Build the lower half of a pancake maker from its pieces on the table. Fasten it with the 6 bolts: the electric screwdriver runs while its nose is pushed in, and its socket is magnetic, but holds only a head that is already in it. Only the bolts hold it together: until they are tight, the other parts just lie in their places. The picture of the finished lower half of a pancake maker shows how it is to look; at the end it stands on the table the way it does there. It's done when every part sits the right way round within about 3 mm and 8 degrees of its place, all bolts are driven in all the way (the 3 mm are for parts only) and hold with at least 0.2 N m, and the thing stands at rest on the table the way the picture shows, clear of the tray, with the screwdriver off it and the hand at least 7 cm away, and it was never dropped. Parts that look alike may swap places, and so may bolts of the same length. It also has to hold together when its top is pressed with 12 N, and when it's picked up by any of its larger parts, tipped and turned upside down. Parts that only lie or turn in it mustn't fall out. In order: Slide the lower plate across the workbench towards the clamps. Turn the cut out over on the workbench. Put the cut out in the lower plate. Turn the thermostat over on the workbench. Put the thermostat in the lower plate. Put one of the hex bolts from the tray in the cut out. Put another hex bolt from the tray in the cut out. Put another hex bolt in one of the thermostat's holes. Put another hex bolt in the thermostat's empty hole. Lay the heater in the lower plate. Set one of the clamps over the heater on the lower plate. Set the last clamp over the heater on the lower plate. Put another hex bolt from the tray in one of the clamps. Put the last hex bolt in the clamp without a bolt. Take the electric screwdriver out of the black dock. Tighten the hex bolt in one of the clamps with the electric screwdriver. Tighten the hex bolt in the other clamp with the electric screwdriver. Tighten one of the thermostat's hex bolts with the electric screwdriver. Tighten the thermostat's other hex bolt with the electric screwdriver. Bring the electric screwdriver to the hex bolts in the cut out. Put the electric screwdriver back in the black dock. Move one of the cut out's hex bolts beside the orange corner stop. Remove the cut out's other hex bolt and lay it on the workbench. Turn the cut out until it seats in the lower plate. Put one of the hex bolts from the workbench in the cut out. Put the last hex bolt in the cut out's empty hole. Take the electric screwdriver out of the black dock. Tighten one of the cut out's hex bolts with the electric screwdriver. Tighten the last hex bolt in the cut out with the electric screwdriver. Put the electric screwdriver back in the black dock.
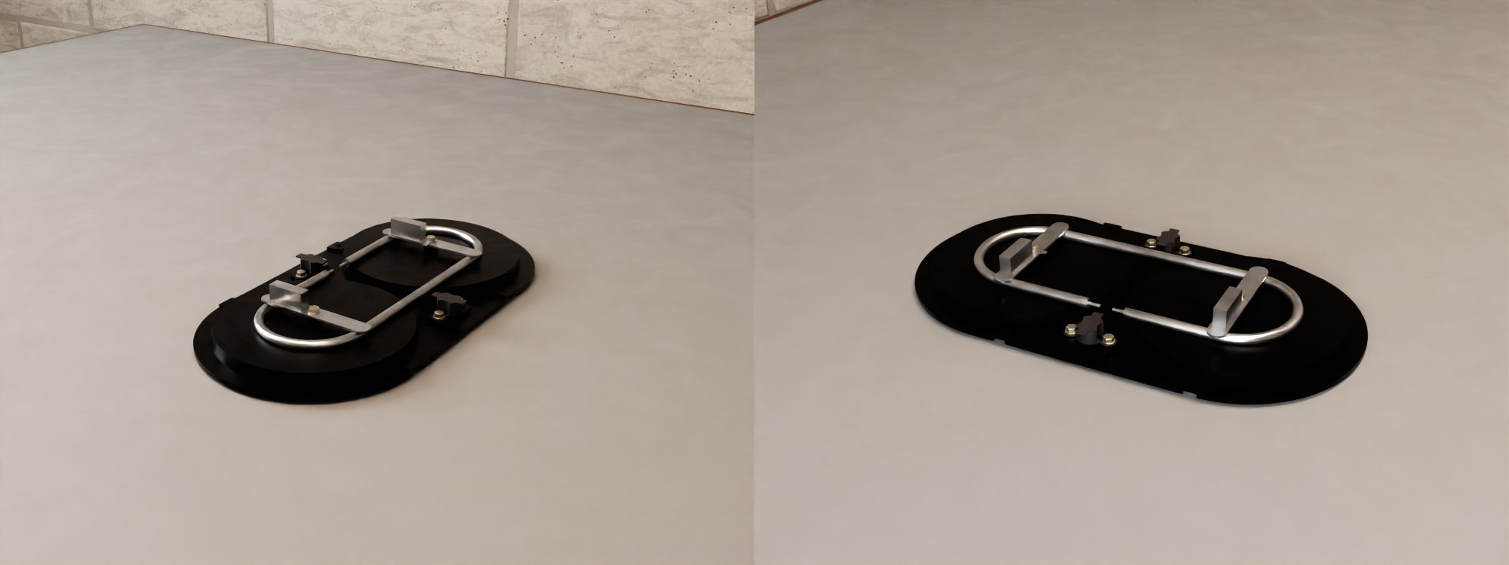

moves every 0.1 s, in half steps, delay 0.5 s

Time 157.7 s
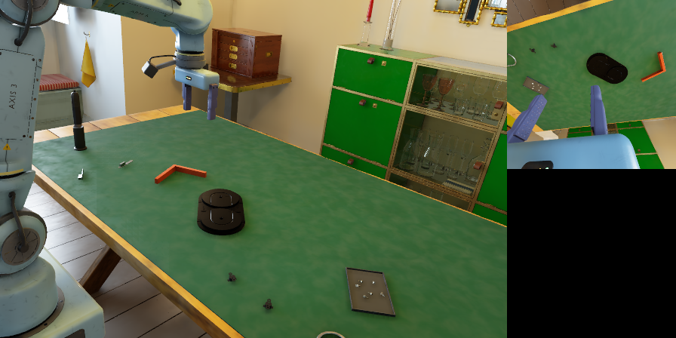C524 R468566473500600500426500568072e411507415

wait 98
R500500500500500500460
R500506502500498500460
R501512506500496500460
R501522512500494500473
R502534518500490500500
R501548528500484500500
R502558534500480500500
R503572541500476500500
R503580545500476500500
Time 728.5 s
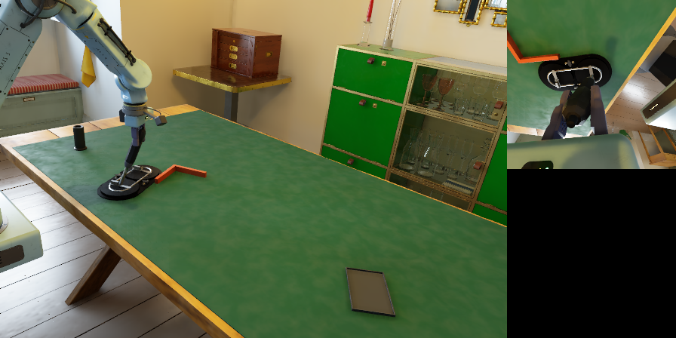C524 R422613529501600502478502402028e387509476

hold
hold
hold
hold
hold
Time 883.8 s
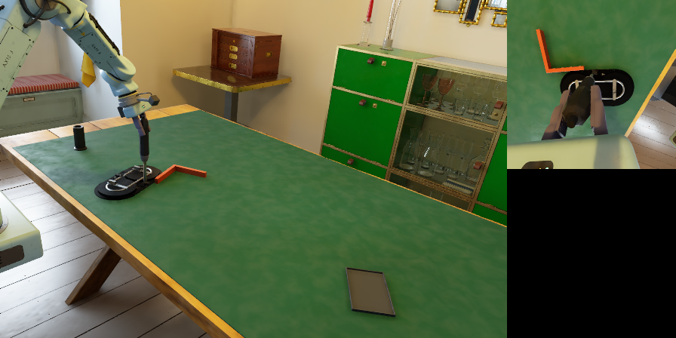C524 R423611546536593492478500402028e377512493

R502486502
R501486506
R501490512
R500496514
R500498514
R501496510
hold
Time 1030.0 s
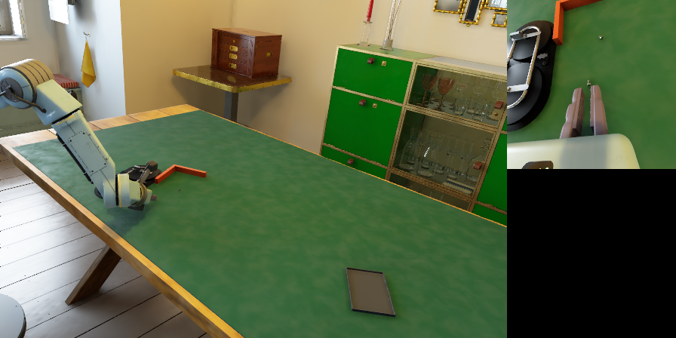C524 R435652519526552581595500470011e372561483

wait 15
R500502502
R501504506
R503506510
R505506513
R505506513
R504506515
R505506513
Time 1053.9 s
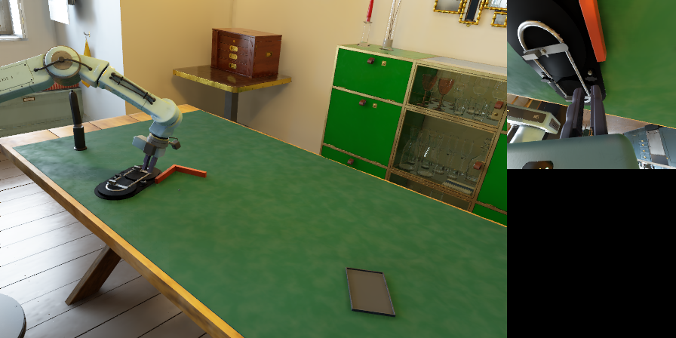C524 R425645550472596491589522461012e364564552

R536500486528488483500
R536500486528488485500
R538498486530490485500
R540498484530490485500
R538500484530490487500
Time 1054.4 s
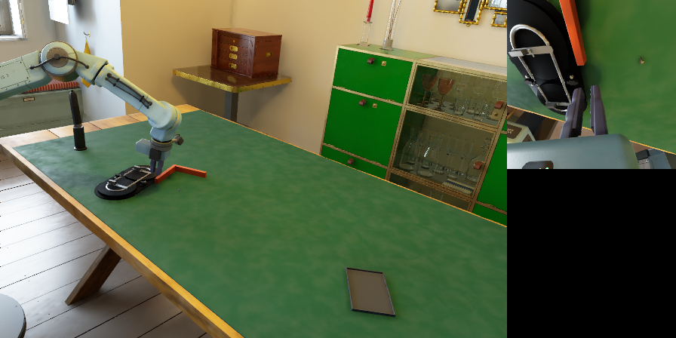C524 R435645546488598513596515476012e367559541

R536500486532490487500
R532502487533492490500
R527504489533494492500
R521512490533496494500
R515516494533498494500
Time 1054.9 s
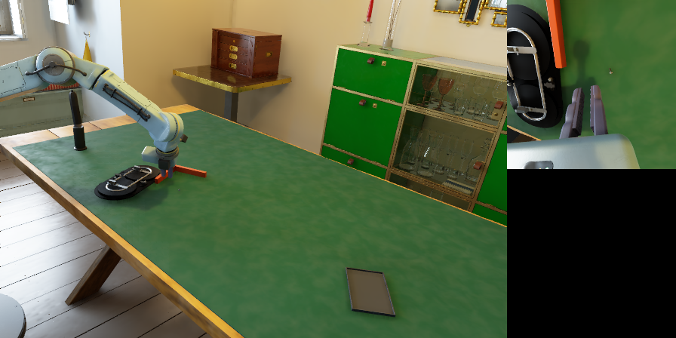C524 R445644542498592539599506489012e373561525

R506520497535500496500
R502524498534500498500
R500522498532500498500
R500520500528500499500
R500512500520500498500
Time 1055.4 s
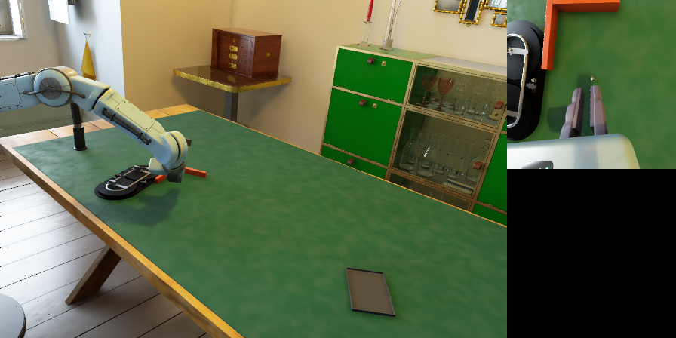C524 R452646539502575566600501496012e378571509

R500510500514500500500
hold
hold
hold
hold
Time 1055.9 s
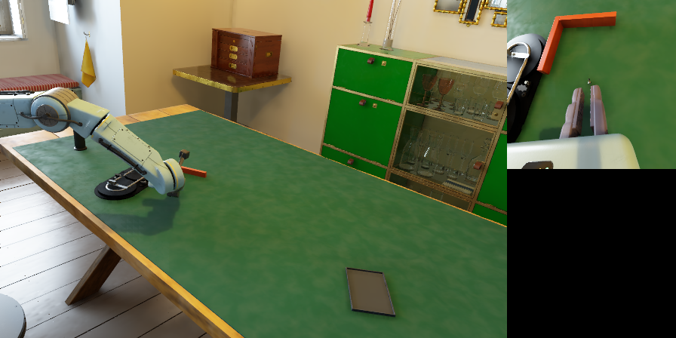C524 R452652539504555584600500496011e380583499

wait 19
R500500502500498500500
R499502506500496500500
R501506510500492500500
R501508512500488500500
R500508514500488500500
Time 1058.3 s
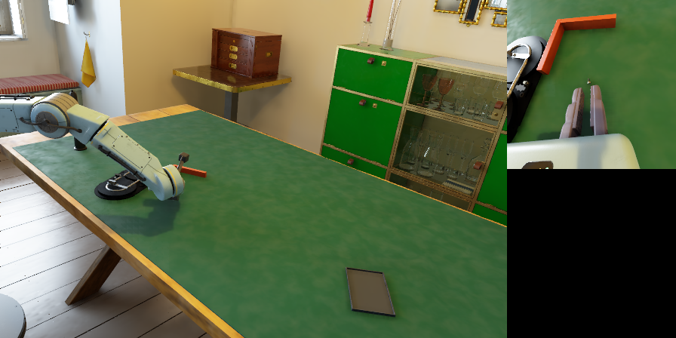C524 R452652539504552585600500496012e380584498

R502508514500488500500
R502506514500490500500
R499508512500494500500
R499506508502496500500
R502506504
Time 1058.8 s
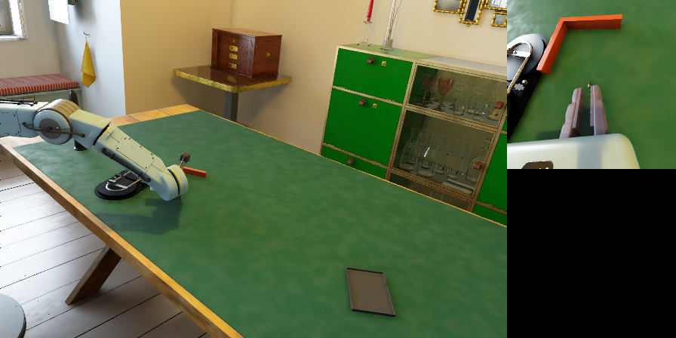C524 R452653541497552585600501503011e381589500

R500506502
R500502502
R500502502
hold
hold
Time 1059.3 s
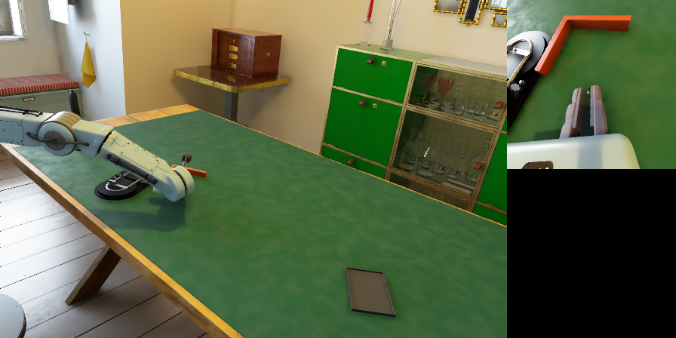C524 R453656544491552585600501510012e381599502

hold
hold
hold
hold
R500502500
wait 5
R500502500498500500489
hold
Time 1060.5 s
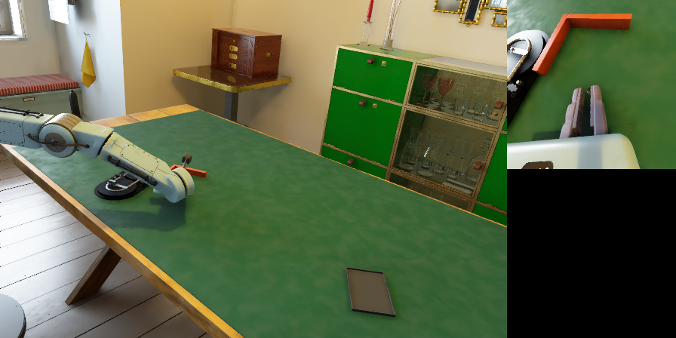C524 R452656545491551585600501510012e381599502

hold
hold
hold
hold
hold
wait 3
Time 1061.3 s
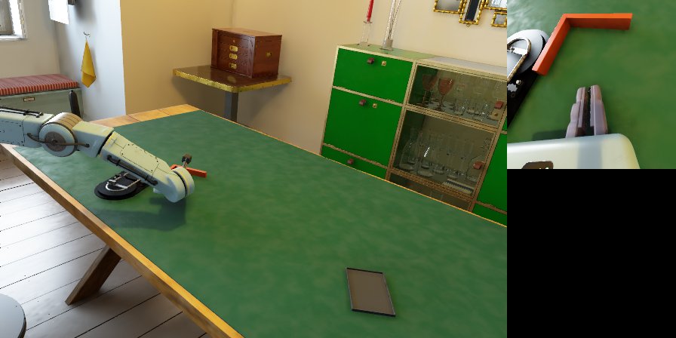C524 R452656545492552585600500510006e381599502

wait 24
R500498500496500500500
R500492498492500499500
R500482500484500498500
R500476502476500497500
R500470502468500496500
R500466500464500498500
R498466500464494496500
R494472501468488494500
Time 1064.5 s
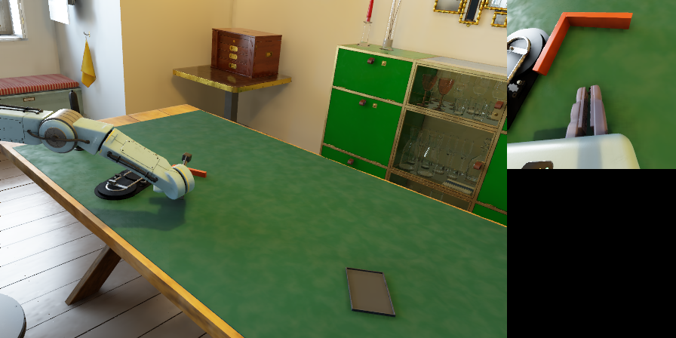C524 R452655544492556583600501510006e381597503

R490482501474480495500
R488490501480472496500
R486496500487466494500
R484500500491466493500
R484500498491466493500
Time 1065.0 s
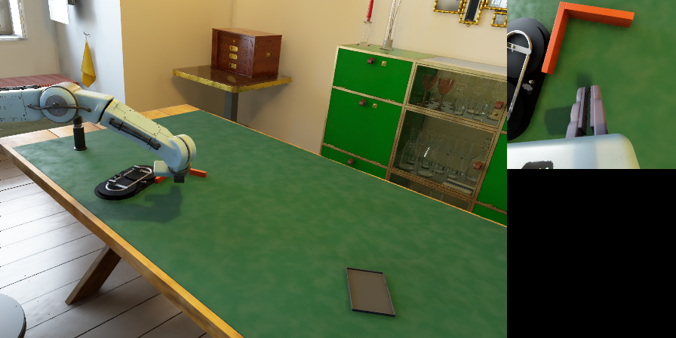C524 R452647545492578562599500513006e379580512

R484500500491466493500
R484500500491466493500
R484500500493466491500
R486500500493464491500
R486500500493466491500
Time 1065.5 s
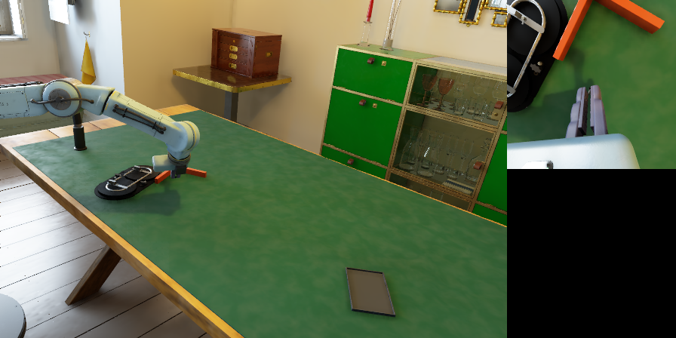C524 R448645544483587546592497540006e379578517

R484500500493466491500
R484500500495466489500
R484500500495466489500
R484500500495466489500
R484498500497466488500
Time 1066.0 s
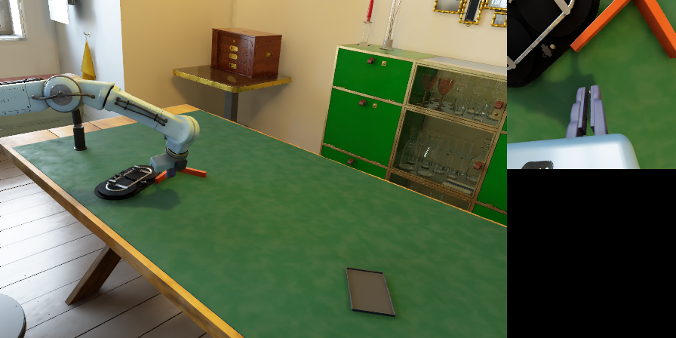C524 R444645544477592532573494568006e378576521

R486500500499468488500
R486500498499466490500
R486500500499466490500
R484500500499466488500
R484500500501466488500
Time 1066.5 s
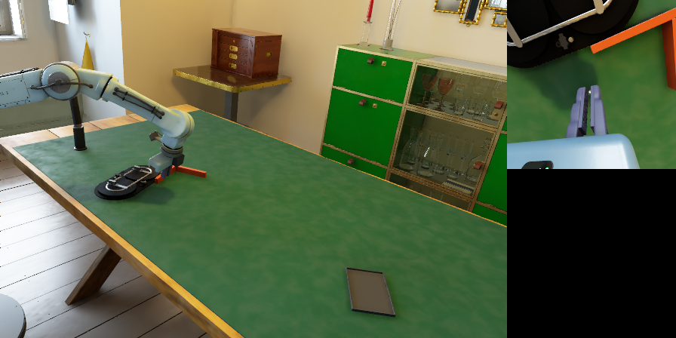C524 R440645545478595521546491588006e375568525

R486500500501466490500
R486500498501466488500
R484498500503466488500
R484498500505466491500
R486500498505468491500
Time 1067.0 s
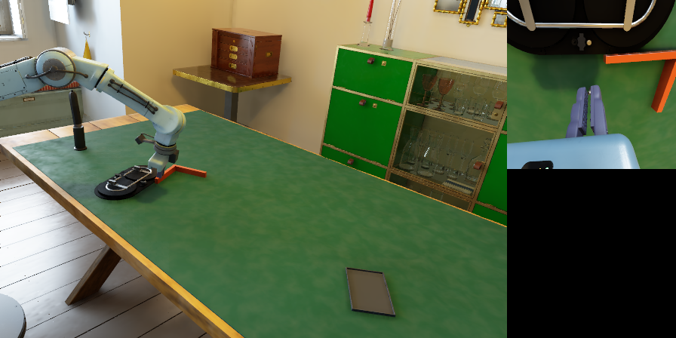C524 R435645544483598514514488598006e372560526

R486500498505466491500
R486498500507466491500
R486500498507466491500
R484500498507466491500
R484500500509466493500
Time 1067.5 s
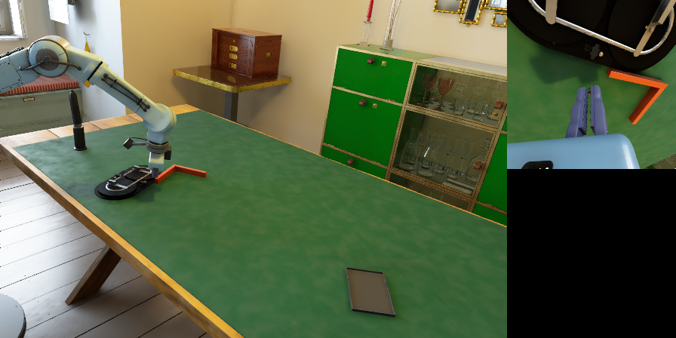C524 R431645544489599513477485596006e368551524

R486500500509466493500
R486500498509466493500
R484500500509466493500
R484500498511466495500
R486500500511466495500
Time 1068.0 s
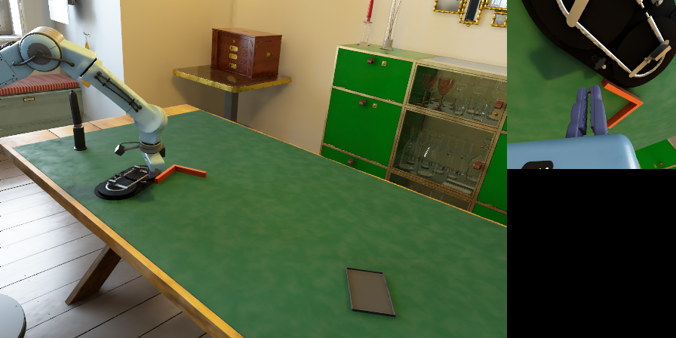C524 R427645544493598516448482584006e367547519

R486500500511466495500
R486504500510466497500
R486512498510468499500
R490524501508476499500
R494534501506484499500
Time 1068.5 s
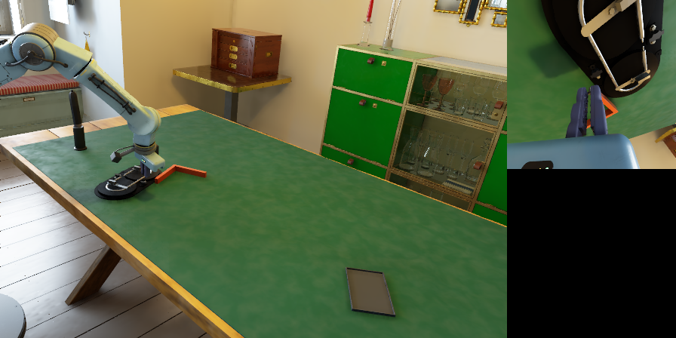C524 R423645544492597523423479560006e367545511

R496530502
R498520498500498500500
R500510498
R500504500
hold
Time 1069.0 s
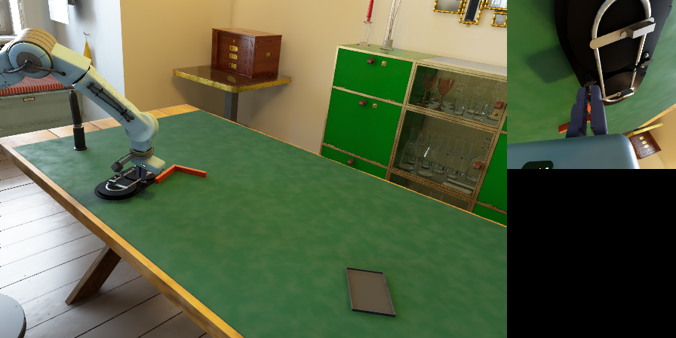C524 R420649544487595529409477535006e368547504

R500500500
hold
hold
hold
hold
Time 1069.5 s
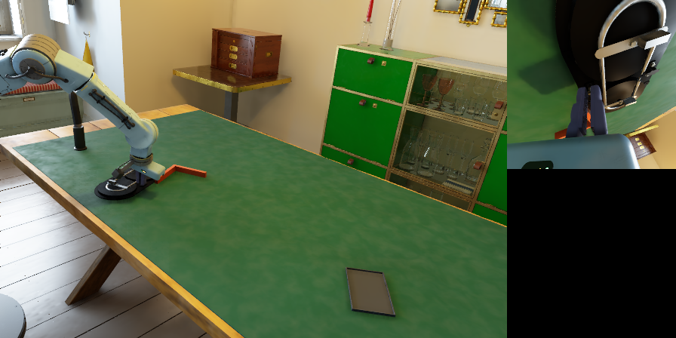C524 R419653544487595529408477532006e370551504

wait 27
R500502500
R498504500
R498506500
hold
R500504500
R500504500
R500504500
hold
hold
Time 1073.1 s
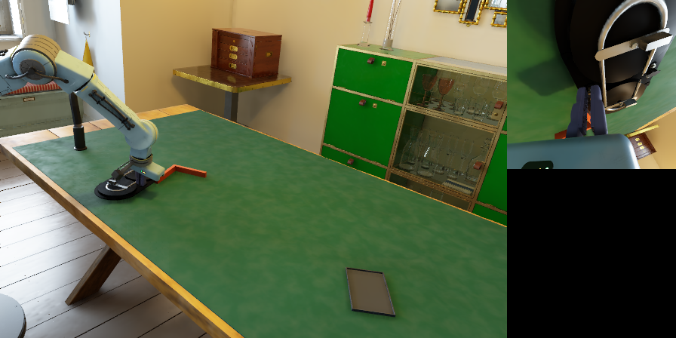C524 R419653544487595529408477532006e370551504

hold
hold
hold
hold
R498502500
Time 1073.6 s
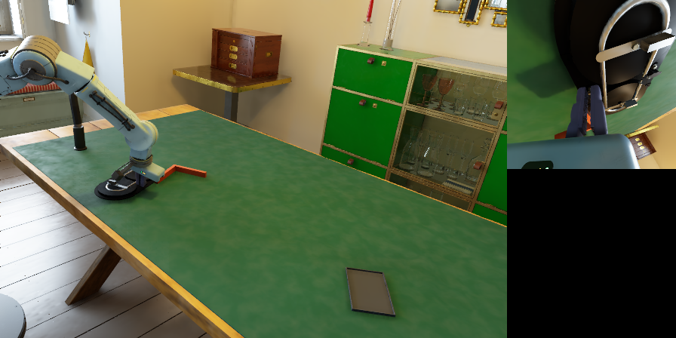C524 R419654544487595529408477532006e370551504

hold
hold
hold
hold
hold
hold
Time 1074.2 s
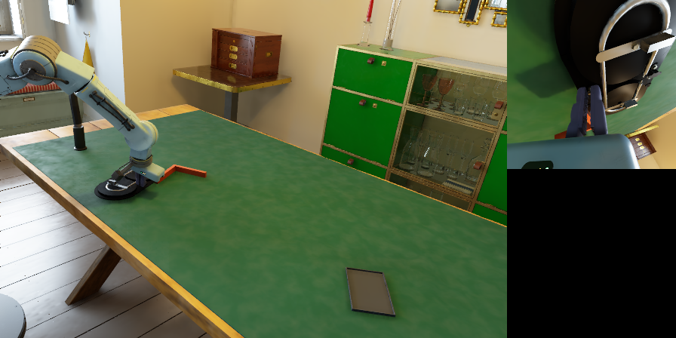C524 R419654544487595529408477532006e370551503

hold
R500502500
R500504500
hold
R500500500
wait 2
R500500500500500500514
R500500500500500500504
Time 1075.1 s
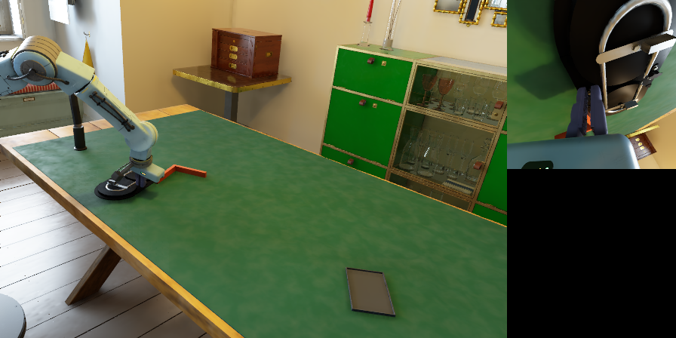C524 R419655544487595529408477532006e371552504

hold
hold
hold
hold
hold
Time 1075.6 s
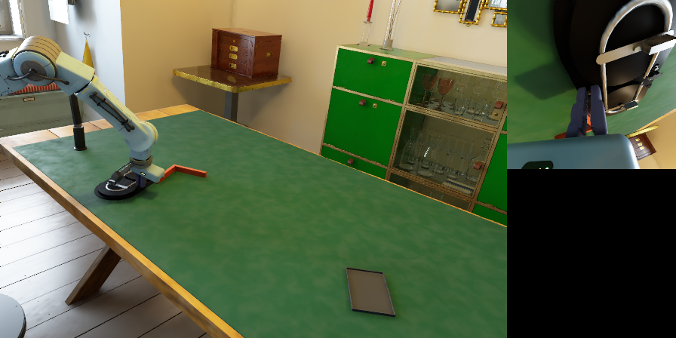C524 R419655544487595529408477532012e371552504

hold
hold
hold
hold
hold
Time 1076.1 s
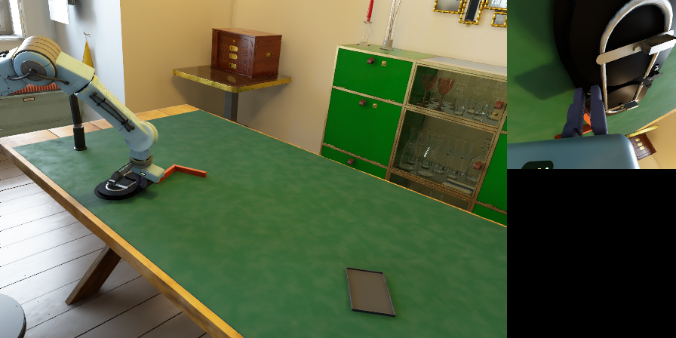C524 R419655544487595529408477532010e371552504

hold
R500498500
R498496500
R498494500
R500488500
R500478500
R498466500
R498462500
R500470500
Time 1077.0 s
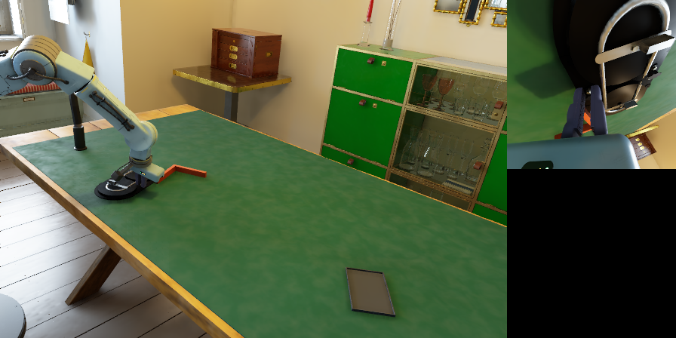C524 R419654544487595529408477532010e370551504

R502480500
hold
hold
hold
hold
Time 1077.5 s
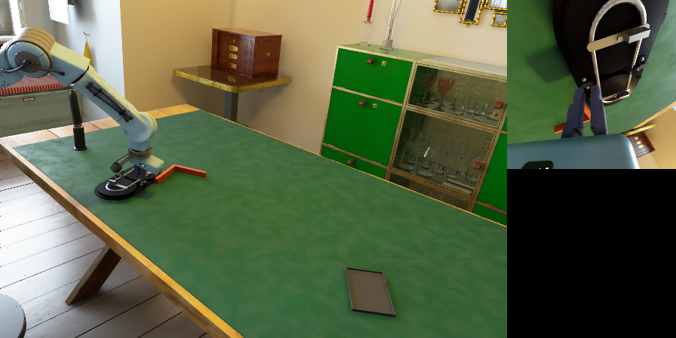C524 R418647544487595529408477532010e368547503

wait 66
R500500500500500500535
R498496504500502500500
R493494507498504500500
R484488514496510500500
R477480522492516501500
R468470533490522501500
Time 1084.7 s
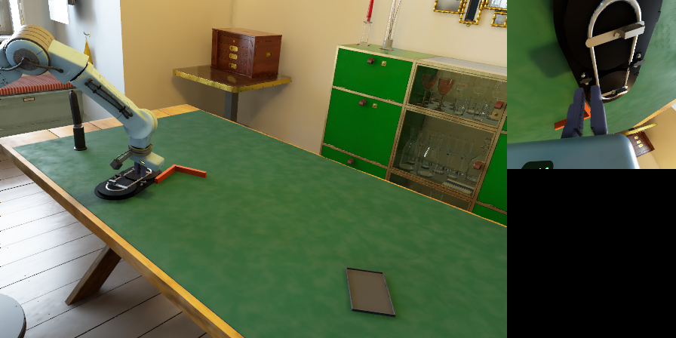C524 R419645544487595529408477532010e367545503

R461466542488528503500
R457462543485532504500
R455460545485534504500
R454458549487534505500
R454460549487532507500
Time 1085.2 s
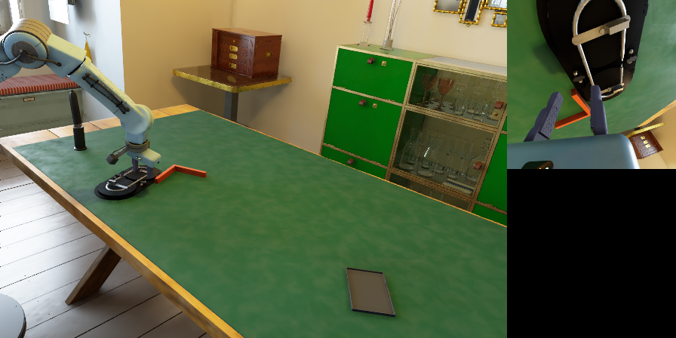C524 R415641548489596526412478542045e363538509

R454460549487534509500
R452462549487534509500
R450460549487532509500
R450460549487532509500
R452458549489534511500
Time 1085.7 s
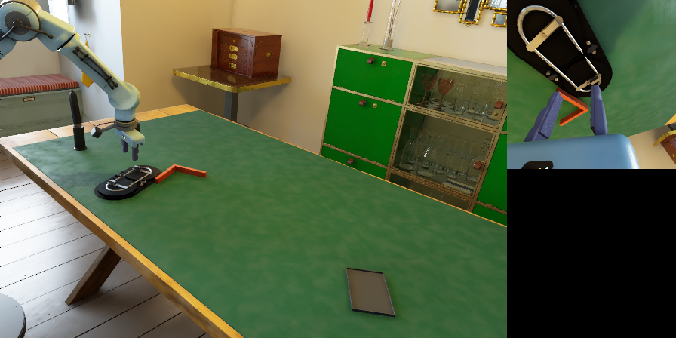C524 R404632559492598518428482567045e353528522

R452460549490534513500
R452460549490532513500
R452460549490532513500
R452458551492532513500
R452460549494532513500
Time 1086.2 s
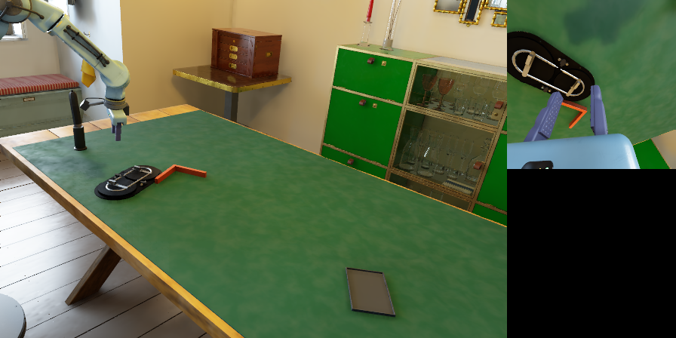C524 R389620574488599508458488590045e337519537

R454460549494534513500
R454458551494534513500
R452458551496532516500
R450458551498532516500
R446462554498532516500
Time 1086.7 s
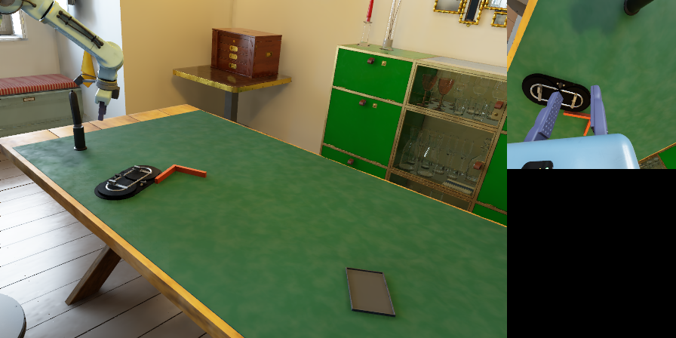C524 R375608587478597505490493599045e329516544

R443464558500530514500
R443474560501522510500
R443484560501514508500
R448496554
R457502545
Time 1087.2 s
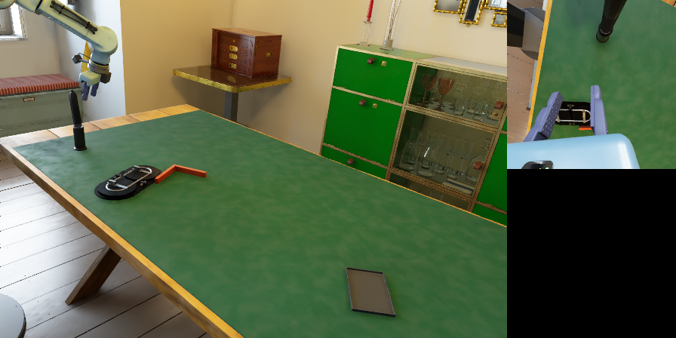C524 R362596601467594510523498597045e322514548

R470502531500500500500
R482502518
R491500507
R498500502
hold
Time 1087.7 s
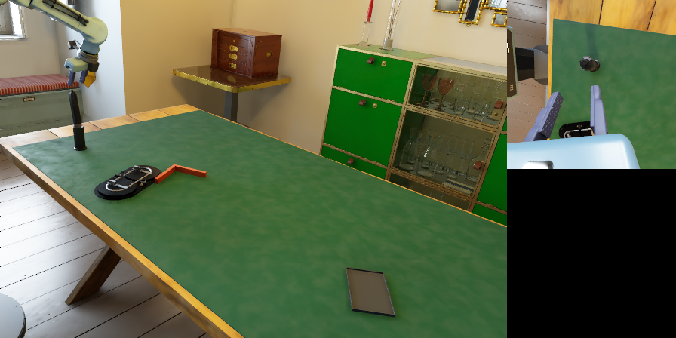C524 R346592617462591515538500593045e316514553

hold
hold
hold
hold
hold
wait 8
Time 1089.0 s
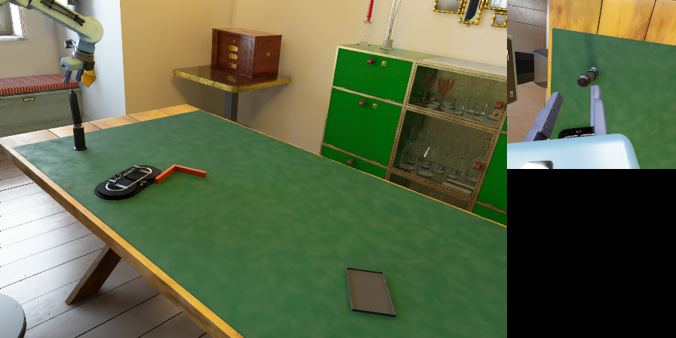C524 R343592621462591515538500593045e315514554

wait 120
R500504500500502500500
R498510502500506498500
R494518501498510496500
R490528501497514494500
R490534501496516496500
R494534501498514496500
R496530502
R496526502
R498526500
R500526500
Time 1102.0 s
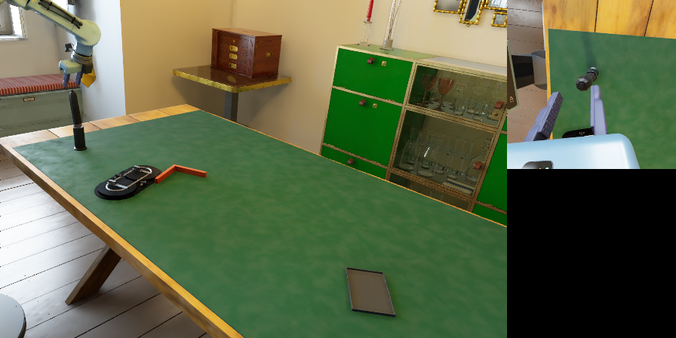C524 R341597621466593517546500589045e312514555

R500526500
R500526500
R500524500
R500524498500502500500
R500522498
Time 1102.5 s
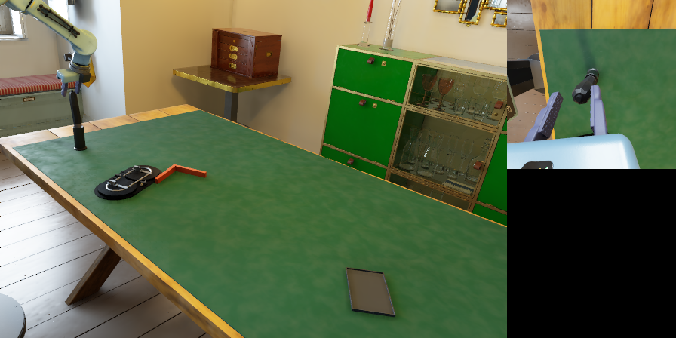C524 R340604621468593518550500587045e313515557

R500516500
R500510500
R500504500
hold
hold
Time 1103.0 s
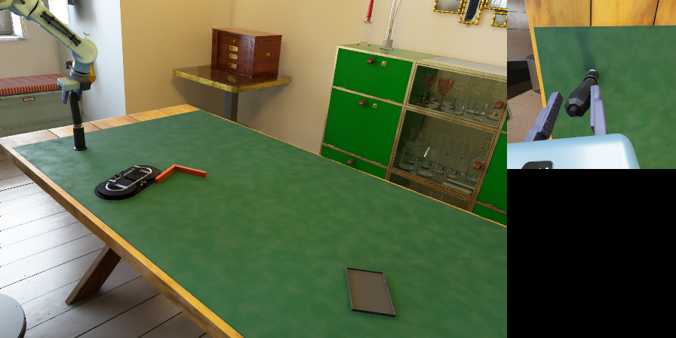C524 R340611621469593518550500586045e314517559

hold
R500500500500500500460
R500500500500500500460
R500500500500500500460
hold
hold
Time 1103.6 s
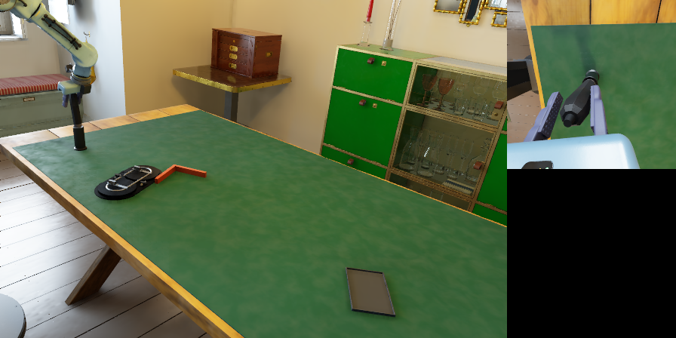C524 R340614621469593518551500586045e315518560

hold
hold
hold
hold
hold
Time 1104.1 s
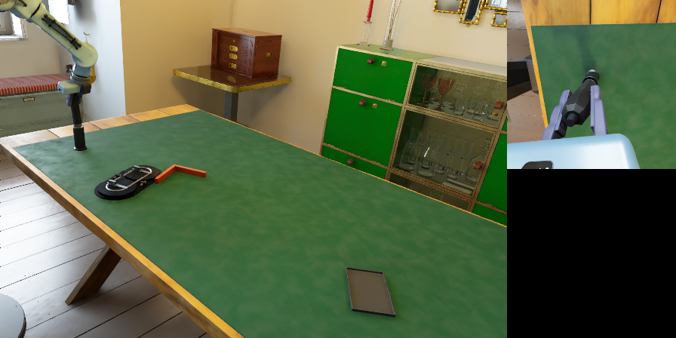C524 R340614621469593518551500586028e315518560

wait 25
R500498500
R500492500
R500482500
R500468500
R502458500
R502452500
R500450500
R500450500
R502450500
R502452498
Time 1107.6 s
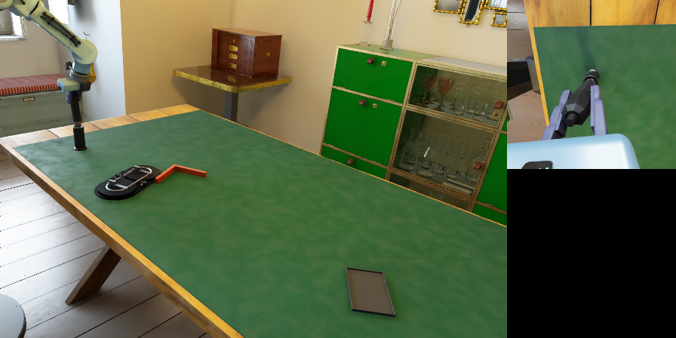C524 R340610621469593518551500586028e314517559

R502452498
R504448496
R511450491498504500500
R533470476500516500500
R559494456502526500500
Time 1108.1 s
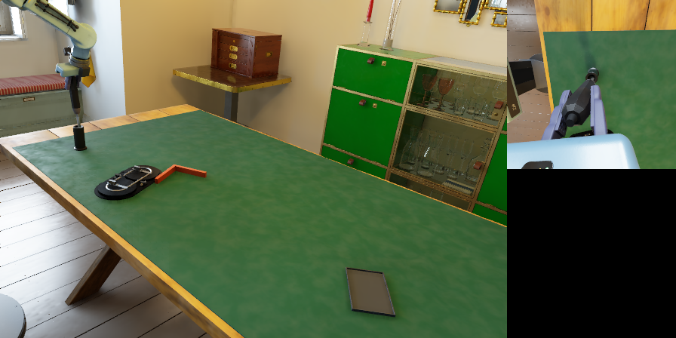C524 R340596621469593518551500586028e310512554

R575508442502532502500
R577510438500534502500
R580510437500536500500
R582508435500536500500
R582510435500536500500
